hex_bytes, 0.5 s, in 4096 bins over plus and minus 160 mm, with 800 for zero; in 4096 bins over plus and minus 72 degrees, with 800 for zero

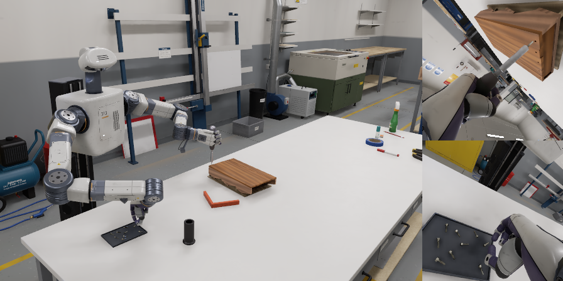R -275 793 1260, -10 100 0, -51 -5 86, 1, tips 18 35 106, 18 59 108, 6 44 74, -10 40 66, -21 39 59. L 66 613 1804, 73 7 69, -66 -19 72, 0, tips 35 -64 103, 20 -38 68, 5 -37 69, -9 -30 67, -21 -29 65. Base. Camera 815, 1 33 94, 100 -3 0

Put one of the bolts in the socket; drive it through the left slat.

800800800800800800FD28008008008008008008008008008008008008008008008247EE845800800800FFF800800800800800800800800800800800800800800800800800800
